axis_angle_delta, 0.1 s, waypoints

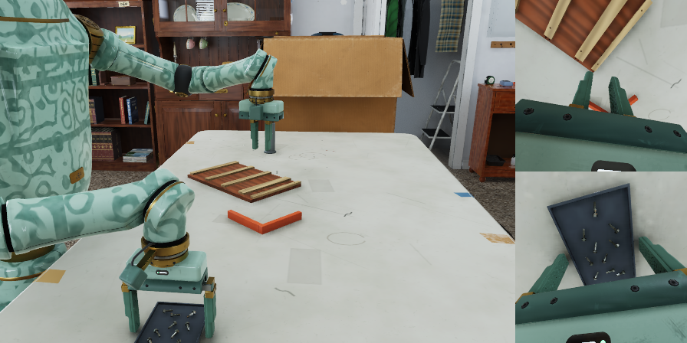R 456 -317 16, 0 0 -100, -100 0 0, 110. L 530 297 152, 0 0 -100, 96 -27 0, 26. Base. Camera 666 -904 458, -12 95 -30, 99 12 -1

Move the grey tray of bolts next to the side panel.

right position: -0.1 0.0 -0.2; rotation: -0.24 -0.38 -0.89 0.6; gripper: 8.6
left position: 0.1 0.0 0.0
base: 0.0 0.0 0.0
